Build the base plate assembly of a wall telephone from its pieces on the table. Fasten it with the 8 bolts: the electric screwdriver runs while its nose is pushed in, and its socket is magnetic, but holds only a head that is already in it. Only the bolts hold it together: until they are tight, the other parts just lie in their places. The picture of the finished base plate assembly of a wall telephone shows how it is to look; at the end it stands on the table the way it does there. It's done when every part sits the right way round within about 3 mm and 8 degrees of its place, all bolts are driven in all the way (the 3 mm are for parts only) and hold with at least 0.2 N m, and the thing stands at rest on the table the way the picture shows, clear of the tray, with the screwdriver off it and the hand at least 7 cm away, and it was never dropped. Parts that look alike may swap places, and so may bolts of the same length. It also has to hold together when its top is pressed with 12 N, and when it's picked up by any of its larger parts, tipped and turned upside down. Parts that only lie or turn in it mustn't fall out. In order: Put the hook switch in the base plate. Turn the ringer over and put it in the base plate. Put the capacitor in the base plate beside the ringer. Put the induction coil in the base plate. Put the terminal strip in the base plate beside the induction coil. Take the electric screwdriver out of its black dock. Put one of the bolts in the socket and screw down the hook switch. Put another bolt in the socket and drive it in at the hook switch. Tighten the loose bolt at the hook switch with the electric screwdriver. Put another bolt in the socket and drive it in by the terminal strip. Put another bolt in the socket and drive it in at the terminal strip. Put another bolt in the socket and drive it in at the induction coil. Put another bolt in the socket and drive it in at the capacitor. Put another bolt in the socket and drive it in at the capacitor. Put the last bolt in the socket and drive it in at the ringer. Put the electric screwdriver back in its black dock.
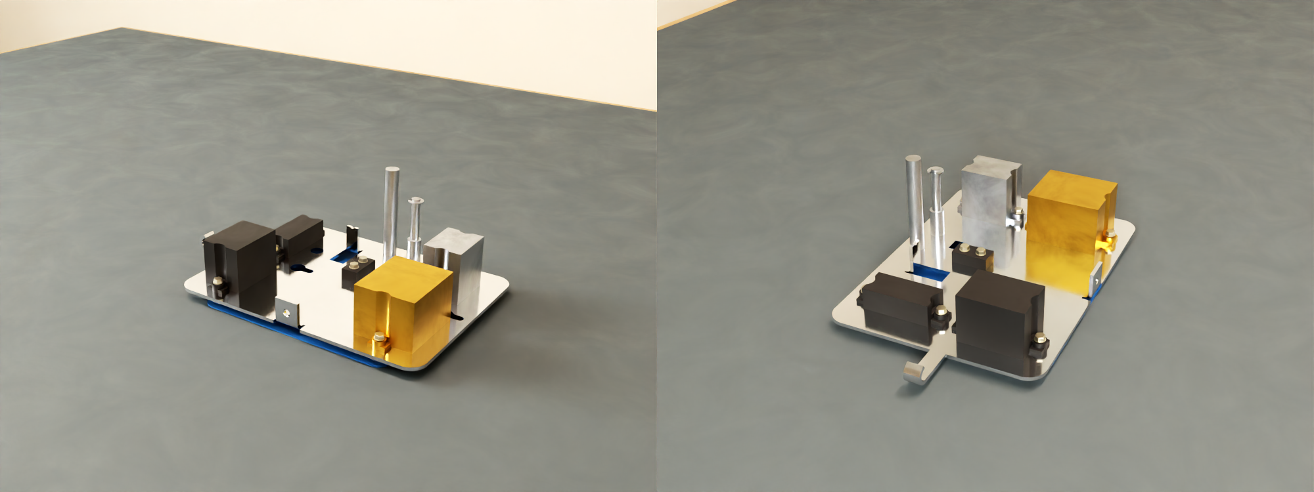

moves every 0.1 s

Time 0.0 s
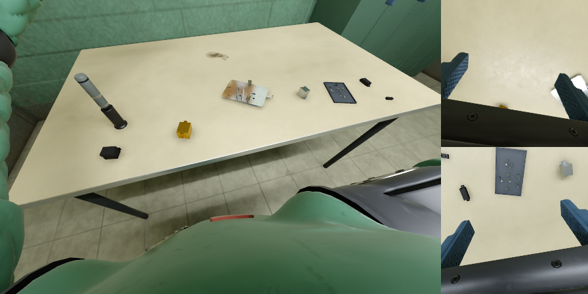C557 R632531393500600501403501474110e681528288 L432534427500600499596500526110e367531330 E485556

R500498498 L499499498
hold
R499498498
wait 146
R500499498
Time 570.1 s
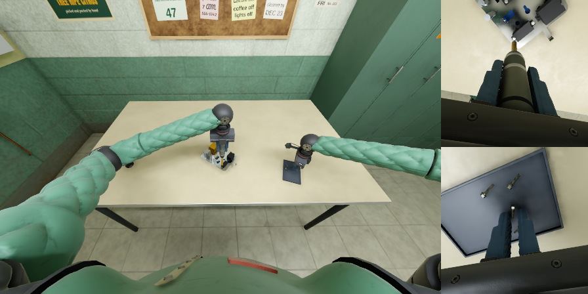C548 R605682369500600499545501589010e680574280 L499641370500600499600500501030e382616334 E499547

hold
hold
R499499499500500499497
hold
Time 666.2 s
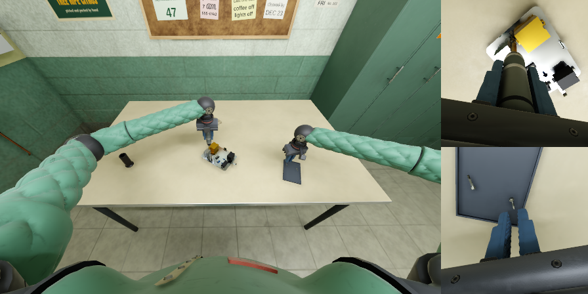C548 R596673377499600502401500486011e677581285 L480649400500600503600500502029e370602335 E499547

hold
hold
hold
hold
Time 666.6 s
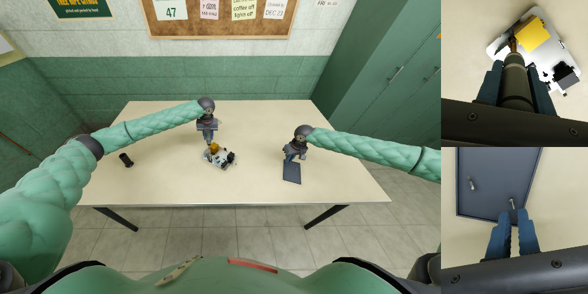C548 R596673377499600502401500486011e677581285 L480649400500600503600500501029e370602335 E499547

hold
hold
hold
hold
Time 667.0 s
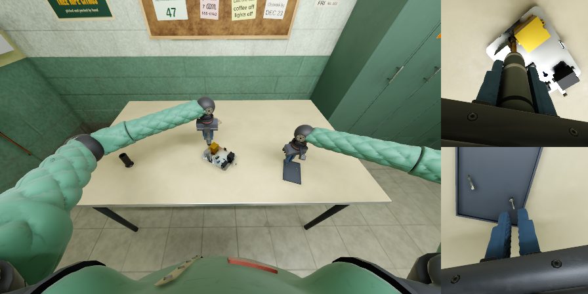C548 R596673377499600502401500486011e677581285 L480649400500600503600500501029e370602335 E499547

hold
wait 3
Le551610460
hold
L497507498
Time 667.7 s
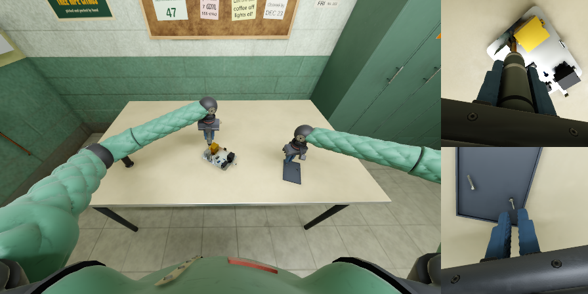C548 R596673377499600502401500486011e677581285 L481648400497600503600503500029e378616332 E499547

hold
hold
hold
hold
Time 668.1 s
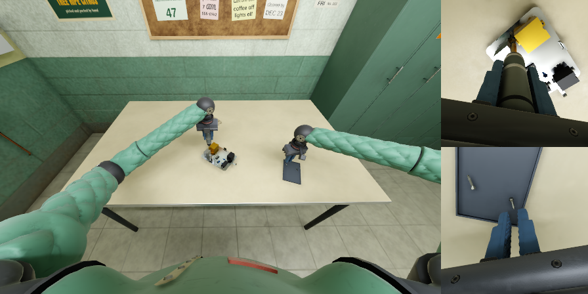C548 R596673377499600502401500486011e677581285 L480649400500600503600500502029e381629325 E499547

R500499499
hold
hold
hold
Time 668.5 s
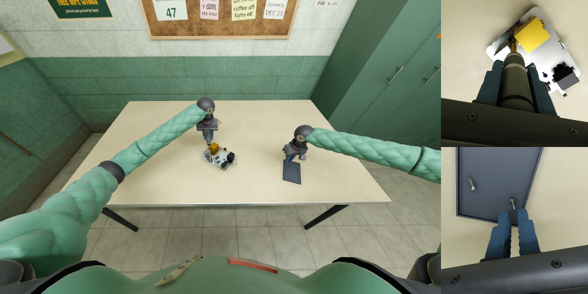C548 R596673377499600502401500486011e677581285 L480649400500600503600500501029e381629325 E499547

hold
hold
hold
hold
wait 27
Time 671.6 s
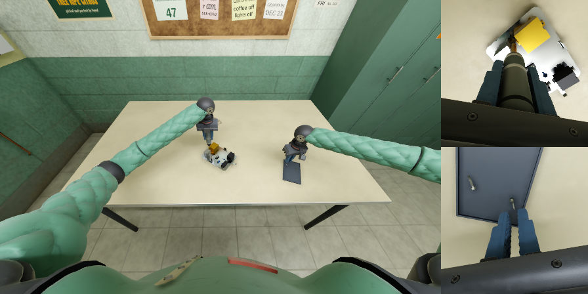C548 R596673377499600502401500486011e677581285 L479649400500600503600500501029e381629325 E499547

hold
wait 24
R499499499 L499504498
R499501497 L499502498e500496503
R499504494 L499500499e497491506
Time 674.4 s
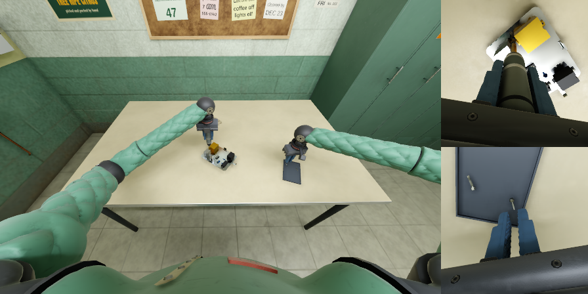C548 R596674376499600502401500486011e677581285 L480649400500600503600500501029e381628326 E499547

R500507492 L499497499e496488507
R501509491500499500500 L499494498e496486508
R502510491 L500489497e494480511
R502509492 L500482498e493474514
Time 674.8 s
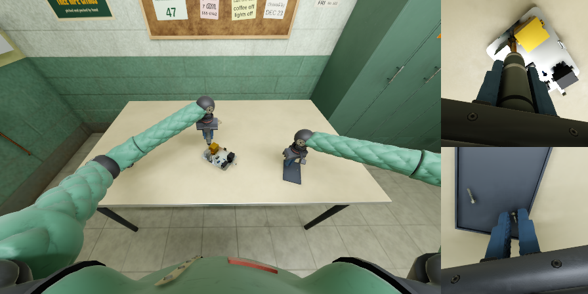C548 R596677373499600502401500485011e677582282 L480648399500600503600500502029e378621328 E499547

R500507495 L500472498e493468517
R499505497 L499471499e494468516
R498503498 L499477499e497475512
L498486499e499484508
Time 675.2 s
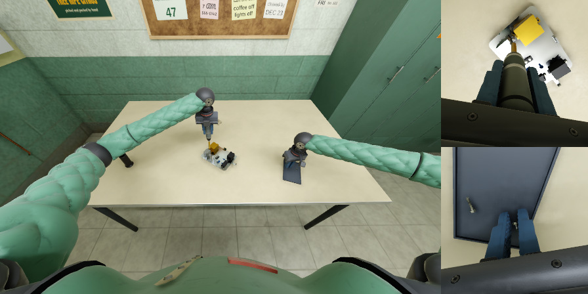C548 R596681372499600502401500485011e677583282 L480637399500600503600500501029e374609333 E499547

hold
hold
hold
R499499499500500499497
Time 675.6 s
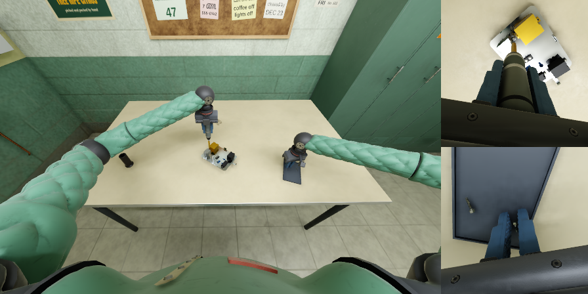C548 R596681372499600502401500485011e677583282 L480636399500600503600500501029e373607334 E499547

R499499499500500499509
hold
R499498499500500500497
R499499499500500500497
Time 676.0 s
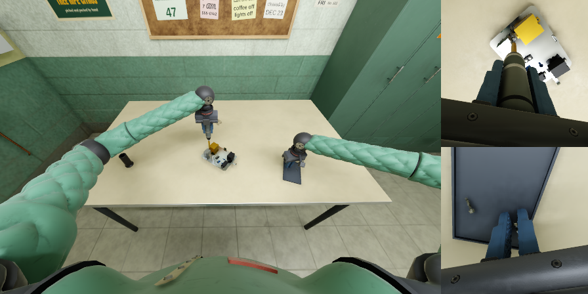C548 R596681372500600502401500485010e677583282 L480636399500600503600500501029e373607334 E499547

hold
R499498499
hold
hold
R499498499500500500496
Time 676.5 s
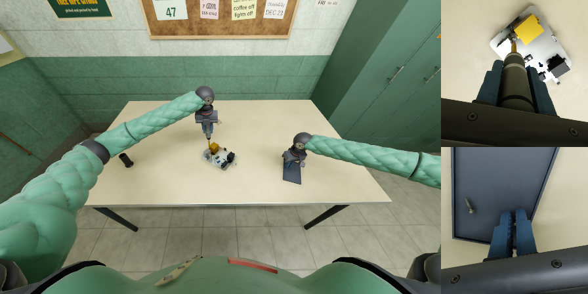C548 R596681372500600502401500485006e677583282 L480636399500600503600500501029e373607334 E499547

R499498499500500500497
hold
R500498499500500500509
hold
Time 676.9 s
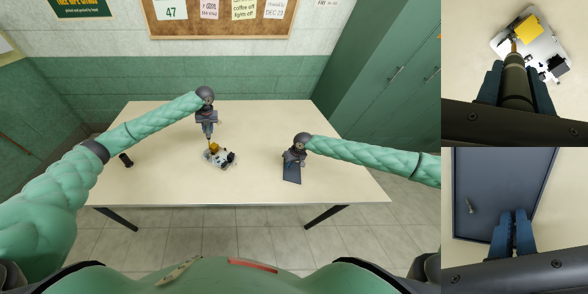C548 R596681372500600502401500485006e677583282 L480636399500600503600500501029e373607334 E499547

hold
R499499499
hold
R499498499
R500497499
R502497500
R504498500
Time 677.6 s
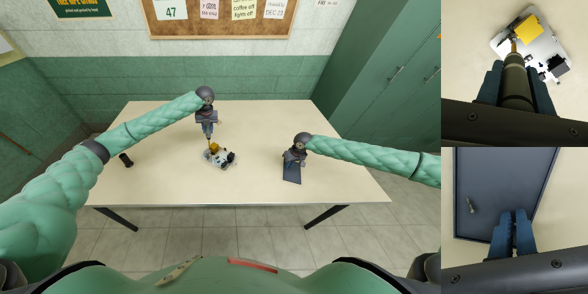C548 R597681372500600502401500485007e677583282 L480636399500600503600500501029e373607334 E499547

R506498500
R506499500
hold
R501499499500500500514
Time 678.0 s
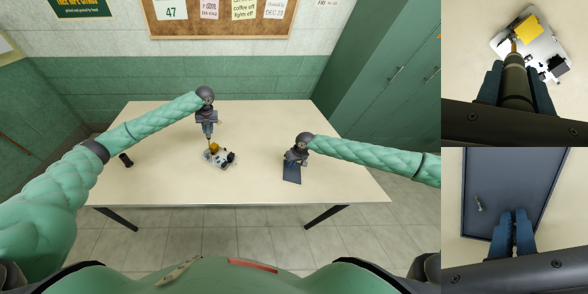C548 R599681372500600502401500485007e678582281 L480636399500600503600500501029e373607334 E499547

R499498499500500500505
hold
R499498499
hold
